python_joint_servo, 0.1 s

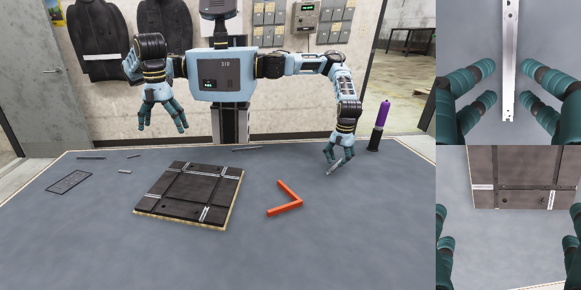R joints 93 10 -69 60 -99 110 139, 556 -59 288, 0 0 -100, 0 100 0, 112, tips 19 -66 131, 19 66 131, -19 66 131, -19 -66 131. L joints 89 121 -114 117 79 -68 -123, 231 522 33, -1 -1 -100, 52 86 -1, 23, tips 19 19 131, 19 -20 131, -19 -20 131, -19 20 131. Torso joints 656. Base. Camera 1133 282 548, -85 -25 -46, -26 96 -5
right.servo_j([1.622, 0.173, -1.197, 1.042, -1.726, 1.925, 2.421])
right.gripper.move(0.112)
right.move_thumb(0.019, -0.066, 0.131)
right.move_index(0.019, 0.066, 0.131)
right.move_middle(-0.019, 0.066, 0.131)
right.move_ring(-0.019, -0.066, 0.131)
left.servo_j([1.559, 2.111, -1.991, 2.039, 1.376, -1.190, -2.148])
left.gripper.move(0.023)
left.move_thumb(0.019, 0.019, 0.131)
left.move_index(0.019, -0.020, 0.131)
left.move_middle(-0.019, -0.020, 0.131)
left.move_ring(-0.019, 0.020, 0.131)
torso.move(0.656)
base.move(0.000, 0.000, 0.000)

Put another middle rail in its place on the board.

right.servo_j([1.621, 0.174, -1.198, 1.042, -1.726, 1.925, 2.421])
left.servo_j([1.560, 2.105, -2.014, 2.030, 1.365, -1.161, -2.153])
left.move_thumb(0.019, 0.019, 0.132)
left.move_ring(-0.019, 0.019, 0.131)
